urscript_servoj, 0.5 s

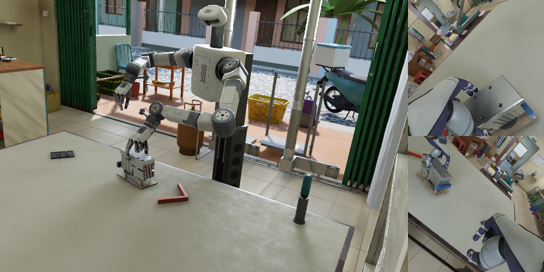R joints 64 68 -75 124 62 -53 25, 480 -209 232, 0 0 -100, 82 57 0, 9, tips 15 30 124, 15 65 125, 6 44 75, -10 40 66, -21 39 59. L joints 47 45 -67 108 24 -80 77, 549 202 128, -1 0 -100, -96 -27 1, 84, tips 15 3 124, 24 -96 126, 6 -96 126, -10 -40 63, -22 -40 56. Torso joints 762. Base. Camera 1080 1623 778, -50 -80 -34, -86 50 9
servoj([1.1182, 1.1829, -1.3049, 2.1619, 1.0884, -0.9336, 0.4380]) # right
rq_move(230) # right
set_thumb([0.015, 0.030, 0.124]) # right
set_index([0.015, 0.065, 0.125]) # right
set_middle([0.006, 0.044, 0.075]) # right
set_ring([-0.010, 0.040, 0.066]) # right
set_little([-0.021, 0.039, 0.059]) # right
servoj([0.8177, 0.7775, -1.1746, 1.8926, 0.4159, -1.4019, 1.3372]) # left
rq_move(31) # left
set_thumb([0.015, 0.003, 0.124]) # left
set_index([0.024, -0.096, 0.126]) # left
set_middle([0.006, -0.096, 0.126]) # left
set_ring([-0.010, -0.040, 0.063]) # left
set_little([-0.022, -0.040, 0.056]) # left
set_torso([0.762])
set_base([0.000, 0.000, 0.0000])

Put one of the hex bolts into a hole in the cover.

rq_move(231) # right
set_middle([0.006, 0.044, 0.074]) # right
set_ring([-0.010, 0.040, 0.065]) # right
servoj([0.8285, 0.7811, -1.1657, 1.9068, 0.4297, -1.4193, 1.3314]) # left
rq_move(36) # left
set_thumb([0.015, 0.002, 0.124]) # left
set_index([0.024, -0.095, 0.126]) # left
set_middle([0.007, -0.095, 0.125]) # left
set_ring([-0.010, -0.041, 0.065]) # left
set_little([-0.022, -0.040, 0.058]) # left
set_base([0.000, 0.000, -0.0002])
